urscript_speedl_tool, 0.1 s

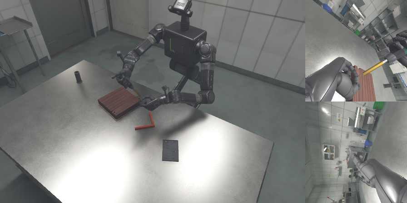R -134 681 908, 48 -32 -82, -71 41 -57, 0, tips 66 94 79, 22 47 75, 5 41 71, -12 38 69, -29 44 72. L -68 879 969, -74 20 65, 57 -34 75, 0, tips 18 -39 106, 19 -52 108, 6 -44 64, -10 -42 57, -22 -42 52. Base. Camera 1059, 0 68 73, 100 -1 0

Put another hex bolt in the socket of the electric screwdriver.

speedl(in_tool([-0.003, 0.018, -0.019, -0.03, 0.03, -0.02]), a=5) # right
rq_move(255) # right
set_thumb([0.000, 0.000, 0.000]) # right
set_index([0.000, 0.000, 0.000]) # right
set_middle([0.000, 0.000, 0.000]) # right
set_ring([0.000, 0.000, 0.000]) # right
set_little([0.000, 0.000, 0.000]) # right
speedl(in_tool([0.000, 0.000, 0.000, 0.00, 0.00, 0.00]), a=5) # left
rq_move(254) # left
set_thumb([0.000, 0.000, 0.000]) # left
set_index([0.000, 0.000, 0.000]) # left
set_middle([0.000, 0.000, 0.000]) # left
set_ring([0.000, 0.000, 0.000]) # left
set_little([0.000, 0.000, 0.000]) # left
set_base([0.000, 0.000, 0.00])
